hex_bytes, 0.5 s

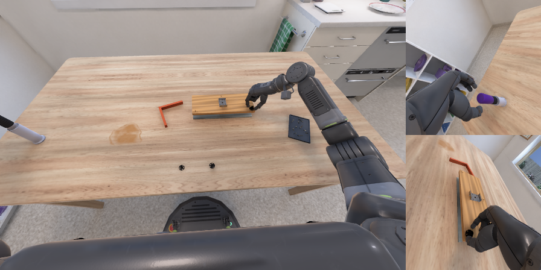R 242 485 468, -1 100 -1, -89 0 46, 11, tips 15 29 124, 15 65 125, 6 44 70, -10 40 62, -21 39 58. L -751 280 319, 5 100 -9, 90 -8 -42, 45, tips 14 -17 124, 24 -76 126, 6 -77 126, -10 -40 66, -21 -40 59. Base. Head -3 53. Camera 554, 1 85 53, 100 -1 0

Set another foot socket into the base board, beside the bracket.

7F5807690800800800E6D8008008008008008008007F980E8017FE82F7FC80280D800800800800800800890800800800800800800800800800800800800800800800800800800800800
